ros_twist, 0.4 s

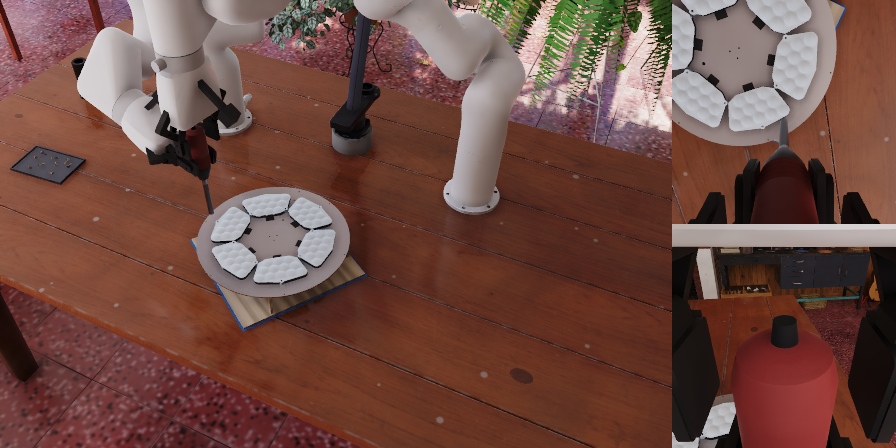R 474 -91 266, 17 96 -23, 98 -17 1, 36. L 475 -80 314, 1 3 -100, 98 -18 1, 62. Camera 1195 551 1015, -64 -32 -70, -44 90 0

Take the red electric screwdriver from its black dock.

right_twist: {linear: {x: 0.000, y: -0.001, z: 0.000}, angular: {x: 0.00, y: 0.00, z: 0.00}}
right_gripper: {position: 0.000}
left_twist: {linear: {x: -0.003, y: -0.013, z: -0.001}, angular: {x: 0.00, y: 0.00, z: 0.00}}
left_gripper: {position: 0.062}
